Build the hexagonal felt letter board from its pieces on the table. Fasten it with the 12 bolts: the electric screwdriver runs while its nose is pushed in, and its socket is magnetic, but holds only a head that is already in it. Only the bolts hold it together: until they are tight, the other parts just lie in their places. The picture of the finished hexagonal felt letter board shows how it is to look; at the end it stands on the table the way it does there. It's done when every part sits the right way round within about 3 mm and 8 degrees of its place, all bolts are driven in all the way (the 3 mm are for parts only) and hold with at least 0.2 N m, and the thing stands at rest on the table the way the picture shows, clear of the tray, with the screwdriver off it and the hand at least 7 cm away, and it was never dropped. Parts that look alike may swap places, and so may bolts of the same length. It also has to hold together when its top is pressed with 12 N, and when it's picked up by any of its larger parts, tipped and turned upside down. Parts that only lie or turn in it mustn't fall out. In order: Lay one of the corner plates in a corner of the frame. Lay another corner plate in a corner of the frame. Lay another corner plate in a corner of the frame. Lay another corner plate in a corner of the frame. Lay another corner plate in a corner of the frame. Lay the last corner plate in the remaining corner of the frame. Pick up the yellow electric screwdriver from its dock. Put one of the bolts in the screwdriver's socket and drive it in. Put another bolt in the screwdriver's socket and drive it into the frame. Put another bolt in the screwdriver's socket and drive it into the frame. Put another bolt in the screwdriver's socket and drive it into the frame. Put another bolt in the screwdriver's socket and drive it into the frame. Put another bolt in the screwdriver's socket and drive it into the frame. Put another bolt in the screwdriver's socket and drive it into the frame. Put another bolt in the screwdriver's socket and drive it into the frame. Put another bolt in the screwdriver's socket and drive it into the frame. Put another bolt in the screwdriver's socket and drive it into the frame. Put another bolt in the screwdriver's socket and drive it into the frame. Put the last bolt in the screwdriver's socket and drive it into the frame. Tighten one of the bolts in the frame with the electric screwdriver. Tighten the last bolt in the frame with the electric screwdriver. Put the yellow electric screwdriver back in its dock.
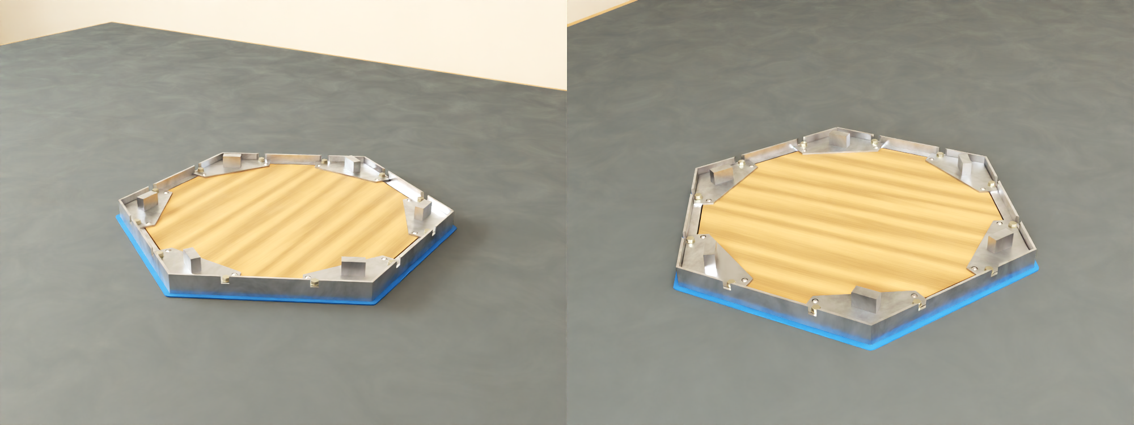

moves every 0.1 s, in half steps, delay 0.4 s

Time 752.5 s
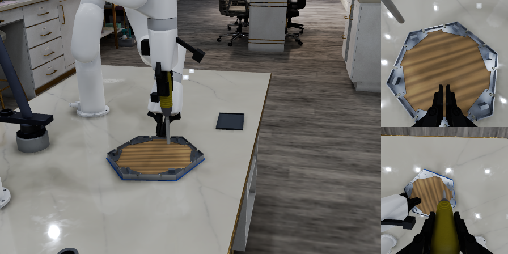C523 R482591528500600500487500401034e380516500 L475639564484586451405500531004e429520647

R463484447498420500500
R460486444498418500500
R461482448500418500500e467514430
R463484449498422500500
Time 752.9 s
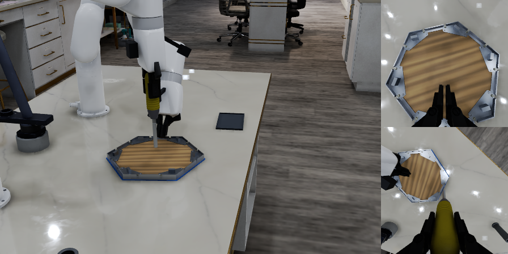C523 R474588517501600500544499410034e373515488 L475639564484586451405500531004e430520647

R466486453498426500500
R469488456499432502500e476524442
R475488463499444502500
R482490476498460500500
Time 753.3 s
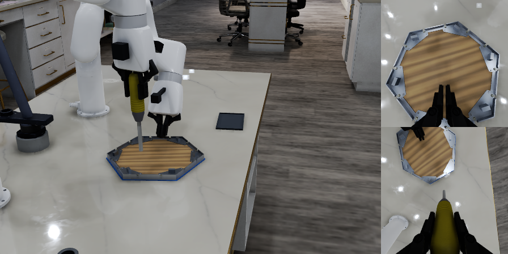C523 R466585506502600500588498452034e365517473 L475639564484586451405500530004e430520647

R488492484500474500500
R494496491500486500500
hold
hold
